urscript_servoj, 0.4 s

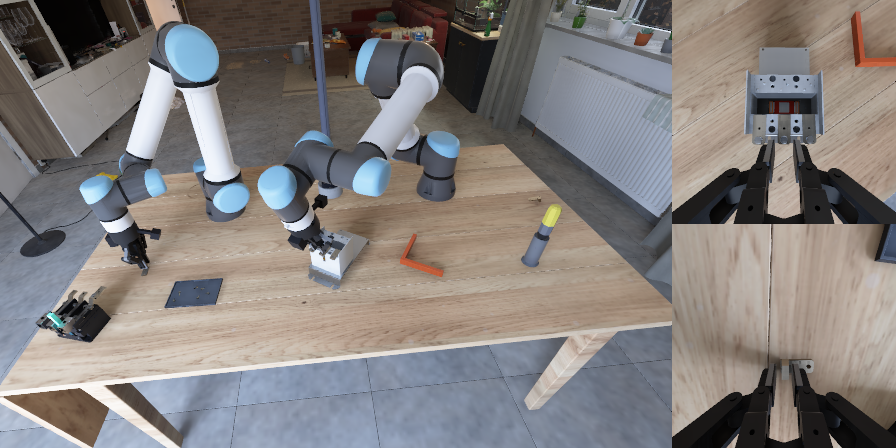R joints -59 -3 145 142 90 27, 338 -632 37, 1 -1 -100, 100 7 1, 18. L joints 37 33 72 83 89 2, 472 -57 157, -31 22 -92, 57 82 0, 21. Camera 1102 -23 760, -76 2 -65, 8 100 -6
servoj([-1.0360, -0.0458, 2.5308, 2.4826, 1.5712, 0.4665]) # right
rq_move(203) # right
servoj([0.6386, 0.5839, 1.2481, 1.4463, 1.5571, 0.0333]) # left
rq_move(193) # left

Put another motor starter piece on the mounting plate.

servoj([-1.0363, -0.0320, 2.5395, 2.5091, 1.5696, 0.4661]) # right
